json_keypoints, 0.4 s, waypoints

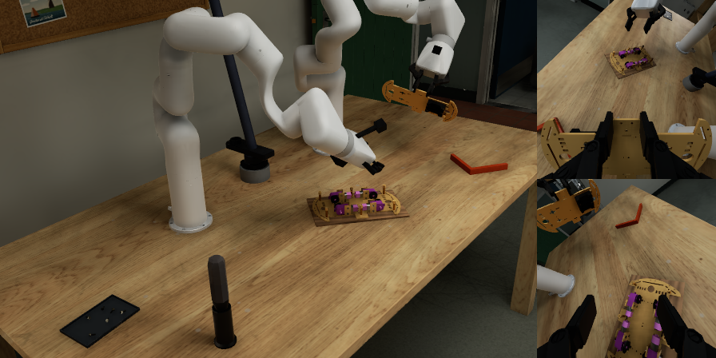R 430 27 175, 2 84 -54, 83 -31 -45, 78. L 376 407 267, 6 -76 -65, -91 -31 28, 34. Camera 1227 -1187 815, -63 64 -44, 73 68 -6
{"right": {"points": [427.3, -74.2, 240.3, 388.7, 41.9, 197.6, 470.3, 11.4, 153.1]}, "left": {"points": [369.5, 497.5, 345.4, 351.7, 398.4, 274.7, 401.2, 415.1, 259.7]}}

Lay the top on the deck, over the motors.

{"right": {"points": [445.9, -121.0, 221.1, 404.7, 1.8, 221.7, 488.1, -8.8, 172.0]}, "left": {"points": [418.0, 384.3, 338.0, 412.1, 268.2, 306.6, 429.8, 271.4, 297.8]}}
